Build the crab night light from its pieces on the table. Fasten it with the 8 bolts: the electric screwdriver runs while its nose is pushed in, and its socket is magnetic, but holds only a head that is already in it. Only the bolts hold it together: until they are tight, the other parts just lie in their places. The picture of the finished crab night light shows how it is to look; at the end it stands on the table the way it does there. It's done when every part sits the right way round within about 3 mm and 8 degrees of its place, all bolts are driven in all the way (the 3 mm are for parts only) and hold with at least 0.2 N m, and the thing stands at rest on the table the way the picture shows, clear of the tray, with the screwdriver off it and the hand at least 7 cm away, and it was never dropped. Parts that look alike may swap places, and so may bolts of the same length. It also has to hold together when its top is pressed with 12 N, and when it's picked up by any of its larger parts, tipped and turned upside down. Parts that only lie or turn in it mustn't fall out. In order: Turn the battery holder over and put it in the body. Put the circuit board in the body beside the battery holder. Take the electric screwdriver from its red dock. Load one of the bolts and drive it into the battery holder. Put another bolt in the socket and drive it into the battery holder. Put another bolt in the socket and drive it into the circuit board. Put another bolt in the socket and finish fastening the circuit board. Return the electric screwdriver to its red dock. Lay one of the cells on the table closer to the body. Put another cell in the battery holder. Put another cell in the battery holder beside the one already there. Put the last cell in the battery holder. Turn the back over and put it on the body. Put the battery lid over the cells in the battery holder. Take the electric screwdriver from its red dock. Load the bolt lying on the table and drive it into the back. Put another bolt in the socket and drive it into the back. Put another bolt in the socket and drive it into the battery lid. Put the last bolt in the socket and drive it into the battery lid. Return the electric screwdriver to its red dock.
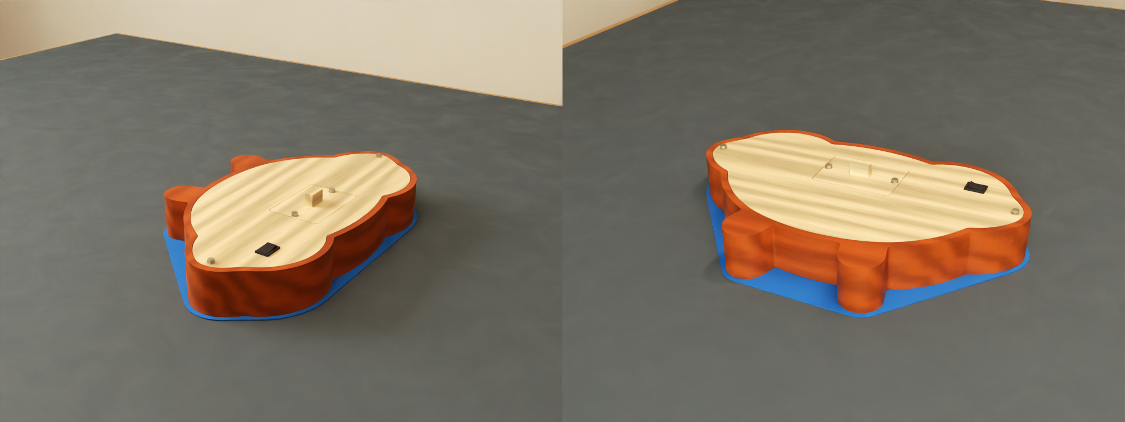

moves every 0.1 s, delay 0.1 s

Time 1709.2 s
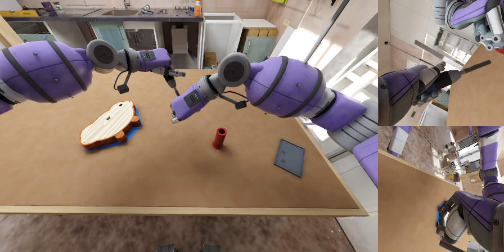C550 R496575327472583547419506441000t517539606i519551608m507545563r490543556e591544288 L486558367531575559412546488000t563403579i520470576m505472563r489473556e402530281 E500550

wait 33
R502501503
R505503508
R507505512
R508506515
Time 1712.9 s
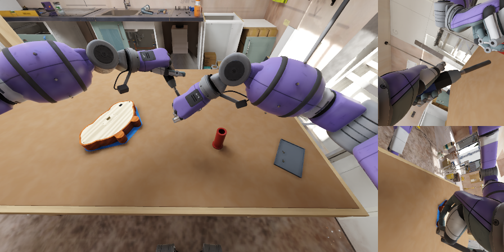C550 R497576329472583547419506441000t517539606i519551608m507545563r490543556e591544288 L486558367531575559412546488000t563403579i520470576m505472563r489473556e402530281 E500550

R508505514
R506504512
R503502508
R500500505
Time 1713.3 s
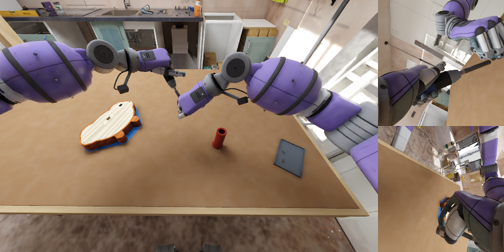C550 R500578335472583547419506441000t517539606i519551608m507545563r490543556e591545288 L486558367531575559412546488000t563403579i520470576m505472563r489473556e402530281 E500550

R499498502
R500498501
hold
hold
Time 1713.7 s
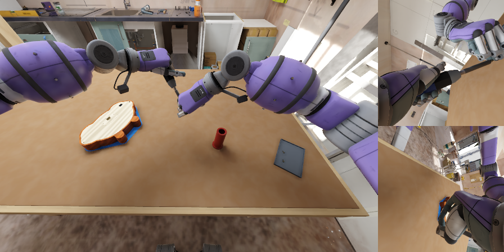C550 R500577336472583547419506441000t517539606i519551608m507545563r490543556e590545288 L486558367531575559412546488000t563403579i520470576m505472563r489473556e402530281 E500550

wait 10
R500499501
hold
R499499500
R499499500
hold
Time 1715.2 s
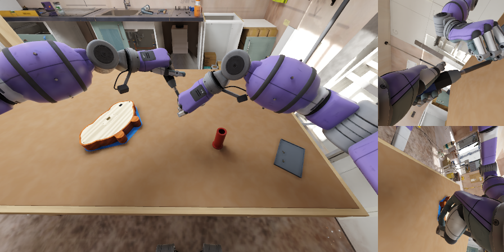C550 R500577337472583547419506441000t517539606i519551608m507545563r490543556e590545288 L486558367531575559412546488000t563403579i520470576m505472563r489473556e402530281 E500550

R499499501i503486490
hold
R500499499
R500500499
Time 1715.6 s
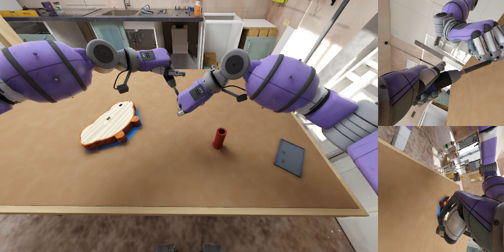C550 R499577337472583547419506441000t518539606i519551608m507545563r490543556e590545289 L486557367532575559412546488000t563403579i520470576m505472563r489473555e402530281 E500550

hold
hold
hold
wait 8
R500500500501501499500
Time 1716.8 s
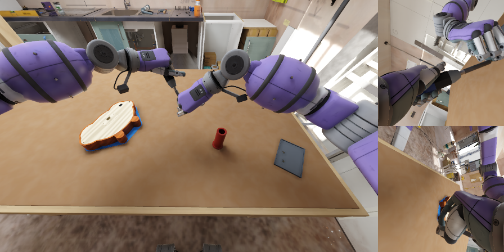C550 R500577337472583547419506441000t518539606i519551608m507545563r490543556e590545289 L486558367532575559412546488000t563403579i520470576m505472563r489473555e402530281 E500550

R499500500504504497500
R499500500505507495500
R499499499505508494500
R499499499506509493500
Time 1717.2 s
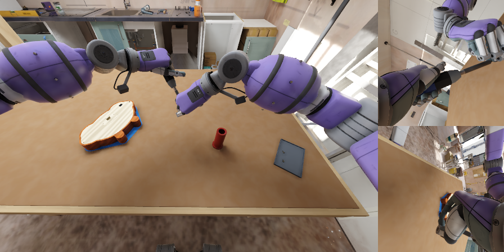C550 R500577337480582554416513448000t518539606i519551608m507545563r490543556e590544289 L486558366532575559412546488000t563403579i520470576m505472563r489473555e402530281 E500550

R499500500506509493500
R499500500506508494500
R499500500506508494500
R499500500506508494500
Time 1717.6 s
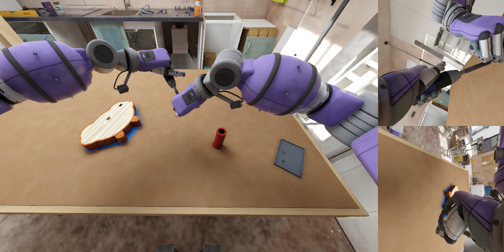C550 R500577337495578562412526461000t518539606i519551608m507545563r490543556e589541290 L486558367532575559412546488000t563403579i520470576m505472563r489473555e402530281 E500550

R499500500505508494500
R499500500505509493500t502516489
R498500499506509493500
R498500500505507495500
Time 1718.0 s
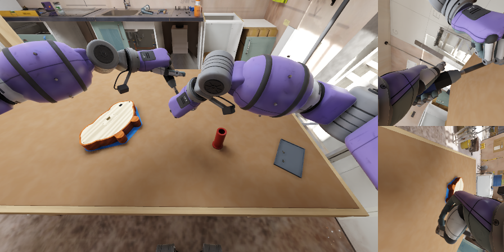C550 R500577338509573567411536473000t518539606i519551608m507545563r490543556e586540292 L486558367531575559412546488000t563403579i520470576m505472563r489473555e402530281 E500550

hold
R500499500501501499500
hold
hold
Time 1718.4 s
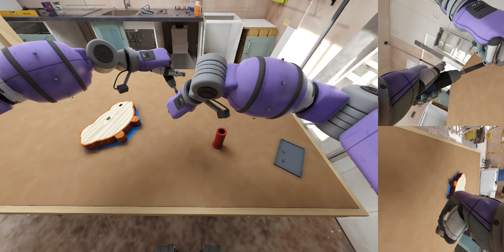C550 R500577338517569570411541481000t518539606i519551608m507545563r490543556e583539294 L486557367532575558412546488000t563403579i520470576m505472563r489473555e402530281 E500550

R500500500
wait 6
R500500500500501499500
R499500500502504497500
R499500500505507494500
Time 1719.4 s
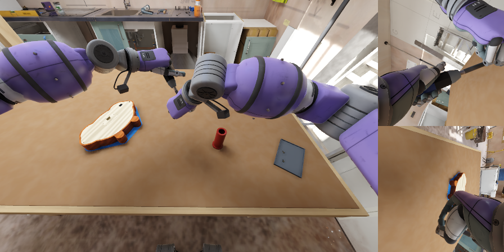C550 R500577338519569570411542482000t518539606i519551608m507545563r490543556e583539294 L486558367532575558412546488000t563403579i520470576m505472563r489473555e402530281 E500550

R499500500506508493500
R499500501506508494500
R499500500506509494500
R499500500506509493500
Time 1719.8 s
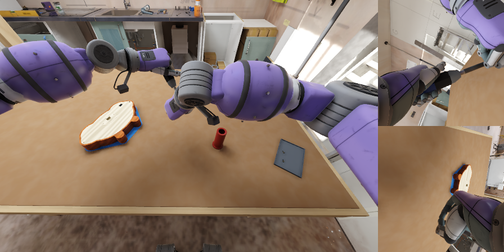C550 R500577338533560573414551496000t518539606i519551608m507545563r490543556e578539296 L486558367531575559412546488000t563403579i520470576m505472563r489473555e402530281 E500550

R498500499505508493500
R498500499505508494500
R499501500506509494500
R499501500506509493500
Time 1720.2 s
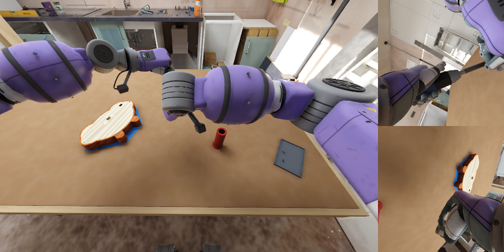C550 R500577338547550572420559511000t518539606i519551608m507545563r490543556e570538298 L486558366532575558412546488000t563403579i520470576m505472563r489473555e402530281 E500550

R499501501506508493500
R499500501505507494500t501516489
hold
hold
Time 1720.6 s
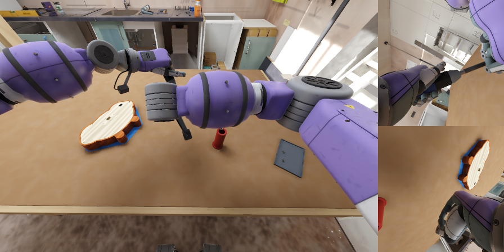C550 R501577338560540570428564525000t518539606i519551608m507545563r490543556e562538300 L486558366531575559412546488000t563403579i520470576m505472563r489473555e402530281 E500550

R501500500500501500500
hold
R500501500500500500500
hold
R500500499
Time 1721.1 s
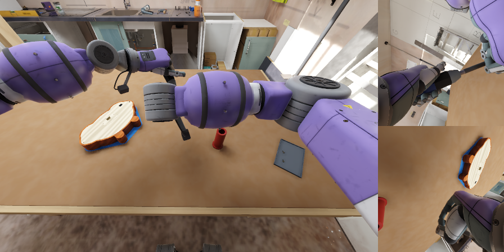C550 R501577338560540569428565526000t518539606i519551608m507545563r490543556e562538300 L486558367531575559412546488000t563403579i520470576m505472563r489473555e402530281 E500550

hold
Rt501515489
R500500500t500511492i502490493r500500499
Rt500509494i502492495
Rt500506496i501494497
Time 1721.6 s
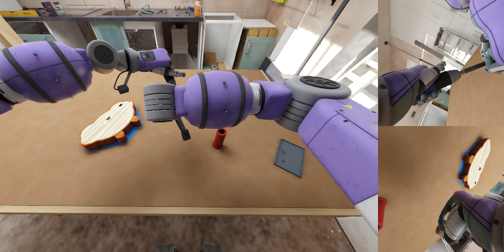C550 R501577338560540569428565526000t518539606i519551608m507545563r490543556e562538300 L486558366531575559412546488000t563403579i520470576m505472563r489473555e402530281 E500550

Rt500505497i501496498
Rt500504497i501497498r500500501
Rm500500501
Rt500503498i500498498m500499502r500499503
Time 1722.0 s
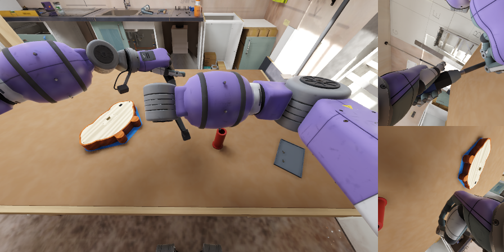C550 R501577338560540569428565526000t517539606i520551608m507545563r490543556e562538300 L486558367531575559412546488000t563403579i520470576m505472563r489473555e402530281 E500550

Rt500502499i500498499m500499504r500499503
Rr500499503
Rm500500504r500499503
hold
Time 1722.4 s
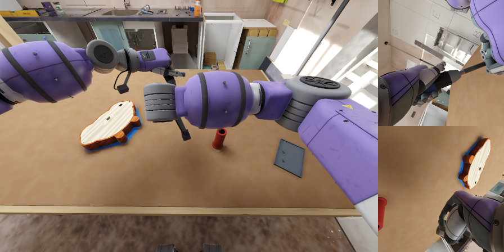C550 R501577338560540569428565526000t517539606i519551608m507544566r490542559e562538300 L486558367531575559412546488000t563403579i520470576m505472563r489473555e402530281 E500550

Rm500500503r500499502
Ri500499499r500499502
Rt500501499
hold
Rm499500501
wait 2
Rr500500501
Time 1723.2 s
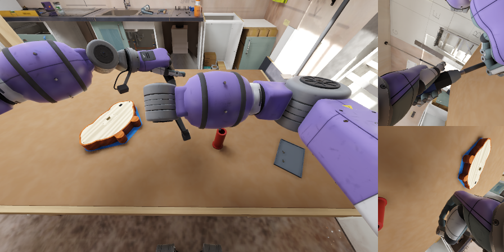C550 R501577338560540569428565526000t517538606i519551608m506544570r490540562e562538300 L486558367532575559412546488000t563403579i520470576m505472563r489473555e402530281 E500550

hold
hold
hold
hold
hold
hold
hold
hold
hold
hold
hold
hold
hold
hold
hold
Rt501501499
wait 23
Rt500501500
hold
hold
hold
L499497501
L496492505
L492487508
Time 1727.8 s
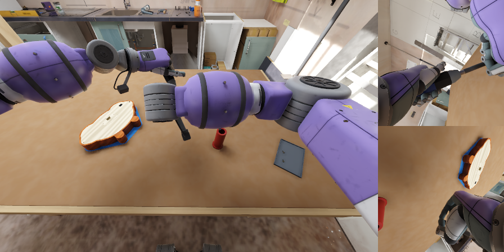C550 R501577338560540569428565526000t517538606i519551608m506544570r490540563e562538300 L486558367531575559412546488000t563403579i520470576m505472563r489473555e402530281 E500550

R500501500m500500501 L489487508
L485488505500498501500
R500500500 L480493500501496504500
R499499498e499496501 L475498493502494506500
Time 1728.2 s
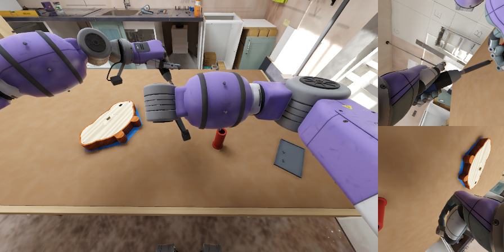C550 R501577338560540569428565526000t517539606i519551608m506544571r490540563e562538300 L483553370531575559412546488000t563403579i520470576m505472563r489473555e401529281 E500550

R495497493 L468502486503492507500
R494495490499500501500 L462504482503490509500e476479471
R500495490498500502500 L460507481503490510500
R512497492496500504500 L461507482503490509500
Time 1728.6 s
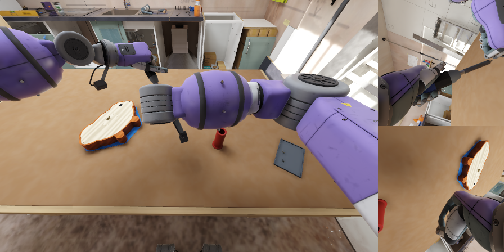C550 R499576336560540569428564525000t517539606i519551608m506543571r490540563e560537300 L467553365515574565410537479000t563403579i520470576m505472563r489473555e393523272 E500550

R527500495492501507500 L462508483503490509500
R539499497489501510500 L461505483504490509500
R545500496488501511500 L462505481503490509500
R546501495488501511500 L462505480503490509500
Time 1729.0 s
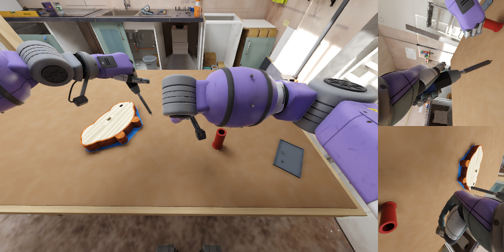C550 R507577334557551565423560520000t517539606i519551608m506543571r490540563e574539297 L452557359497571570409528469000t563403579i520470576m505472563r489473555e385522259 E500550

R545501495489501510500 L461505481503490510500
R545500495489501509500 L459506482503490510500
R545499495491501508500 L460506483503490509500
R547499495491501508500 L459507483503489509500
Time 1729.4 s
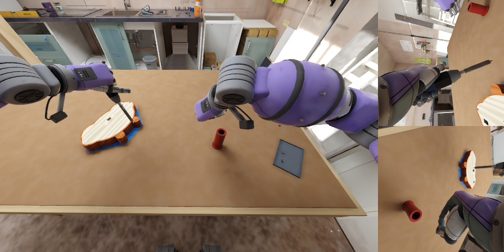C550 R528578331546571552413549511000t517539606i519551608m506543571r490540563e597539286 L431560350475564572412516455000t563403579i520470576m505472563r489473555e379524245 E500550

R547499495491501508500 L460506483504489509500
R547499495491501508500 L460506484504490509500e496504473
R545499495492501507500 L461507485503490509500
R547499495492501507500 L460507485503489510500
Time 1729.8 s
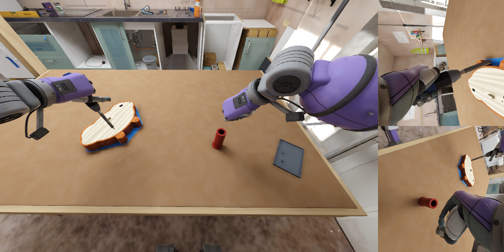C550 R548577328537583542408539506000t517539606i519551608m506543571r490540563e613537270 L413562343456555571418508443000t563403579i520470576m505472563r489473555e377525232 E500550

R546498496492500507500 L462505485504490509500e499502478
R547501496491500507500e516489471 L463507484503490508500
R544504494491501507500 L465506485503491508500e501503481
R542509495492501508500e509493478 L468507487503492507500
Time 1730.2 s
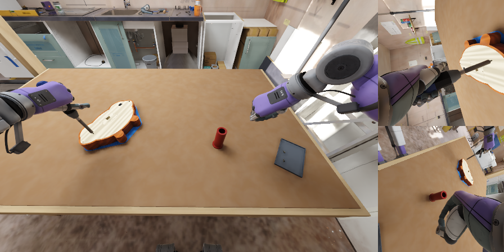C550 R564579326528591531404529501000t517539606i519551608m506543571r490540563e619535257 L391566336438544565428501431000t563403579i520470576m505472563r489473555e373528222 E500550

R537520495491501508500 L479510491501494505500e501504491
R535526498492501507500e502501491 L489507496501497503500
R531533497492500506500 L497510498e500504500
R531533498492501507500e499504500 L499506500
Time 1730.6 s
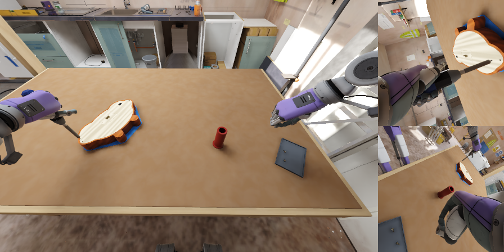C550 R580586323517597519401517500000t517539606i519551608m506543571r490540563e621535249 L381569331429536561434498425000t563403579i520470576m505472563r489473555e373527218 E500550

R531536496491501507500 Le500505500
R531532497493501506500
R527533496493500506500
R522524498494500505500e492508511
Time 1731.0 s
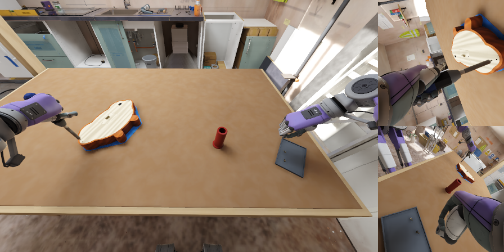C550 R593601322506600507400506499000t517539606i519551608m506543571r490540563e621539251 L381571331429536561434498425000t563403579i520470576m505472563r489473555e373528218 E500550

R515519498495500504500 Le500499501
R509512499
R504507499499500500500
hold
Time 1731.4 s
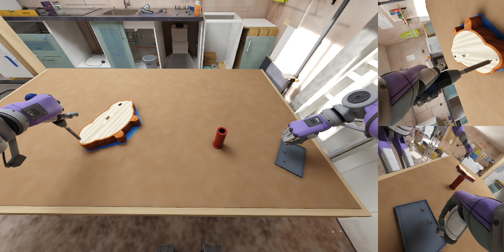C550 R600610320500600500400500499000t517539606i519551608m506543571r490540563e618544254 L381572331429536561434498425000t563403579i520470576m505472563r489473555e373528218 E500550

hold
hold
hold
hold
hold
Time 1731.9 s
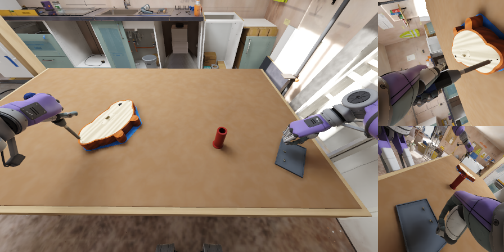C550 R601610321500600500400500499000t517539606i519551608m506543571r490540563e618544255 L381571331429536561434498425000t563403579i520470576m505472563r489473555e373528218 E500550

hold
hold
hold
hold
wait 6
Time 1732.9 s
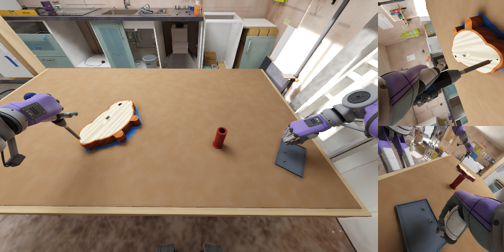C550 R601610321500600500400500499000t517539606i519551608m506543571r490540563e618543255 L381571331429536561434498425000t563403579i520470576m505472563r489473555e373528218 E500550

hold
hold
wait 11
L500498500
L500494499
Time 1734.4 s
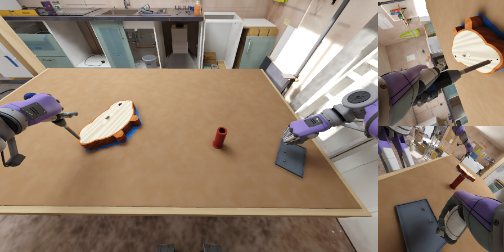C550 R601610321500600500400500499000t517539606i519551608m506543571r490540563e618543255 L381571331429536561434498425000t563403579i520470576m505472563r489473555e373528218 E500550

L501490499
L501487499
L500486500
L499483500
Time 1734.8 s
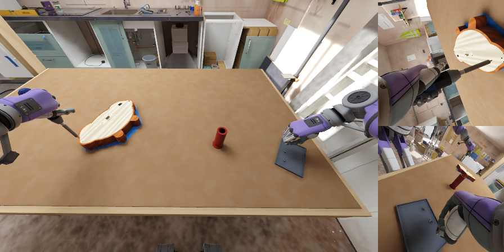C550 R601610321500600500400500499000t517539606i519551608m506543571r490540563e618543255 L381567331429536561434498425000t563403579i520470576m505472563r489473555e373528217 E500550

L499479500
L500476500
L500475500
L500479499
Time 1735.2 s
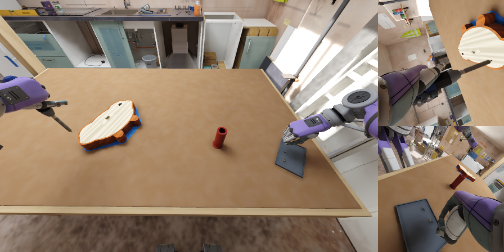C550 R601610321500600500400500499000t517539606i519551608m506543571r490540563e618543255 L380557331429536561434498425000t563403579i520470576m505472563r489473555e373526215 E500550

L500485499
hold
L500498500
hold
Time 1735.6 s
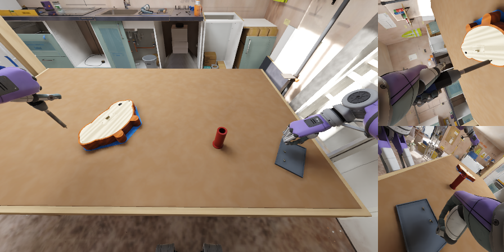C550 R601610321500600500400500499000t517539606i519551608m506543571r490540563e618543255 L380552331429536561434498425000t563403579i520470576m505472563r489473555e373525214 E500550

hold
hold
hold
hold
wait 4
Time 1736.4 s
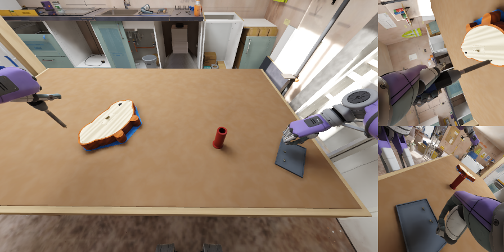C550 R601610321500600500400500499000t517539606i519551608m506543571r490540563e618543255 L380552331429536561434498425000t563403579i520470576m505472563r489473555e373525214 E500550

hold
hold
hold
hold
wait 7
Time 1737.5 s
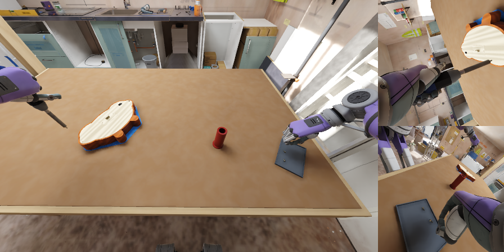C550 R601610321500600500400500499000t517539606i519551608m506543571r490540563e618543255 L380552331429536561434498425000t563403579i520470576m505472563r489473555e373525214 E500550

hold
hold
hold
hold
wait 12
